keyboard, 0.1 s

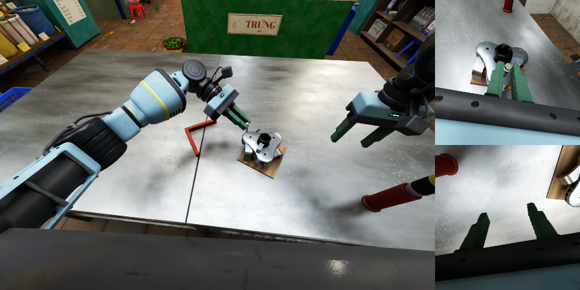R 343 309 235, 0 100 0, -97 0 24, 62. L 85 347 326, 75 45 -48, -55 2 -84, 13. Base. Camera 460, 0 82 58, 100 0 0

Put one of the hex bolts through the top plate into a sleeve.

L> d3 f8 x13
